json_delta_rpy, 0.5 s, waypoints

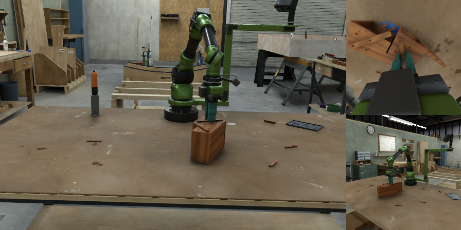R 447 99 132, -1 -1 -100, -95 -31 1, 15. Camera 1688 -30 473, -97 -1 -26, -1 100 3

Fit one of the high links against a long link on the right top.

{"arm": {"position": {"x": 27.9, "y": 36.8, "z": 29.1}, "rotation": {"roll": 3.9, "pitch": 1.1, "yaw": -10.7}, "grip": 0.58}}
